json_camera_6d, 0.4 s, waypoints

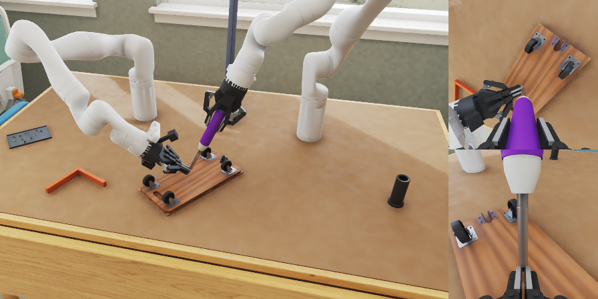R -132 59 1321, 75 48 45, 12 57 -81, 2. L -26 -81 1242, -44 76 47, 88 47 5, 37. Camera 868, 0 -82 -57
{"right": {"position": [-0.132, 0.059, 1.321], "rotation": [0.648, -0.664, -0.372, 0.123, 0.574, -0.810], "gripper": 0.002}, "left": {"position": [-0.026, -0.081, 1.242], "rotation": [0.182, -0.436, 0.881, 0.879, 0.474, 0.053], "gripper": 0.037}}

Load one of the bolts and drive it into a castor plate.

{"right": {"position": [-0.129, 0.055, 1.319], "rotation": [0.641, -0.671, -0.373, 0.126, 0.571, -0.811], "gripper": 0.000}, "left": {"position": [-0.023, -0.086, 1.239], "rotation": [0.184, -0.438, 0.880, 0.875, 0.480, 0.056], "gripper": 0.027}}
